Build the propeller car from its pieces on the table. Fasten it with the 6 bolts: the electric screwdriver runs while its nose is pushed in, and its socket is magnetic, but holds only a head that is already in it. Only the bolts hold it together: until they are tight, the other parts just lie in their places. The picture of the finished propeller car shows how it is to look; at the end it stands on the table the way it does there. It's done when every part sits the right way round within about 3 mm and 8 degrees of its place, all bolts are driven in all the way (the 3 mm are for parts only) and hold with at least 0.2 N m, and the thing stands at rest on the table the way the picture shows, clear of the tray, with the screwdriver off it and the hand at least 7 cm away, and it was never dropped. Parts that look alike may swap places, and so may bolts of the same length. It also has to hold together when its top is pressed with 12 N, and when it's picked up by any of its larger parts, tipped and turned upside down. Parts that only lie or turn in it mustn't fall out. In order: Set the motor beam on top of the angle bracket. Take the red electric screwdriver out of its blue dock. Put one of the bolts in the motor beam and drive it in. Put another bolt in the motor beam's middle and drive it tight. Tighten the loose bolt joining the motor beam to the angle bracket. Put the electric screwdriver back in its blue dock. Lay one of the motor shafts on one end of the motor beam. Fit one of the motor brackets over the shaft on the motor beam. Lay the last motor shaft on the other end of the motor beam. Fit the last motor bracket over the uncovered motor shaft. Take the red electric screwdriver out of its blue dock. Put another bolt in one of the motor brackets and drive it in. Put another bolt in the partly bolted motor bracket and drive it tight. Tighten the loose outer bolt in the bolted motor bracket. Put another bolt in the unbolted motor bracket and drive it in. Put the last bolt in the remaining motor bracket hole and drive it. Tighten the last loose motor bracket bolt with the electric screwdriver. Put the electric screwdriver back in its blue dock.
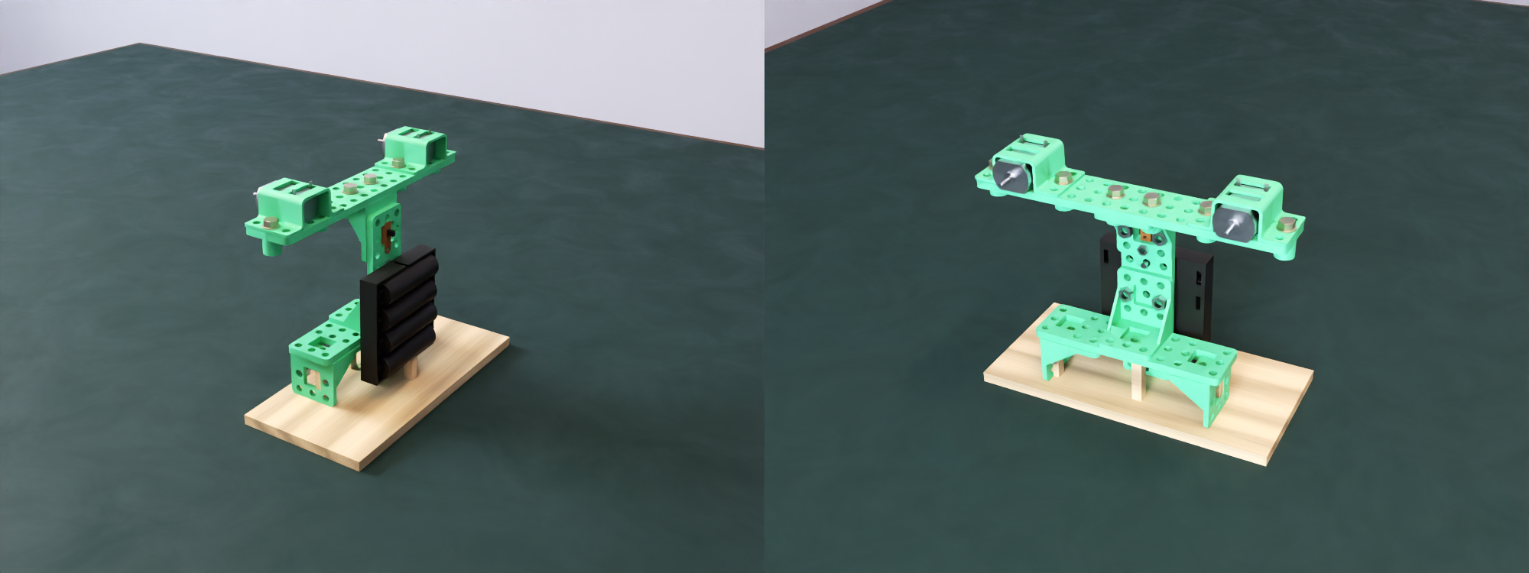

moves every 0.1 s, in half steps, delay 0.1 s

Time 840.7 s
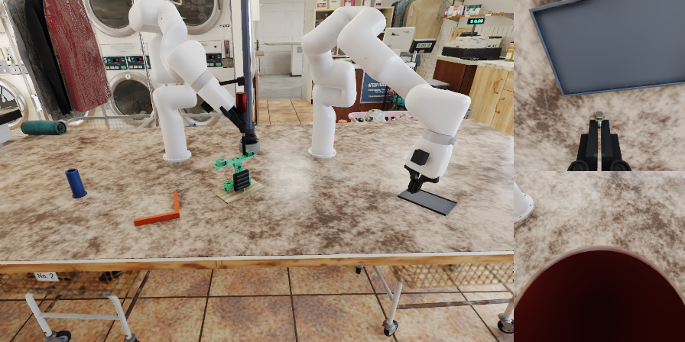C527 R487571482565576498496500400030e403493574 L619616446481598502543510410003e558509507

L426486517493564521500
L423486515488562521500
L426486517486560522500e516474536
L424488518483560523500
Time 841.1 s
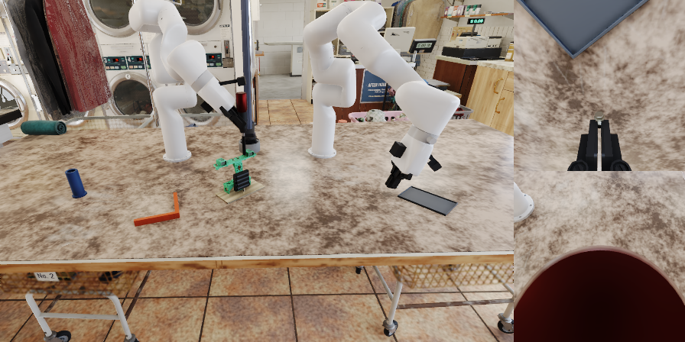C527 R487571482565576498496500400030e403493574 L601613450467594508491505401003e561502516

L428488518480558524500
L425488519477556527500
L426486517475556526500
L424486518477558527500e517486525
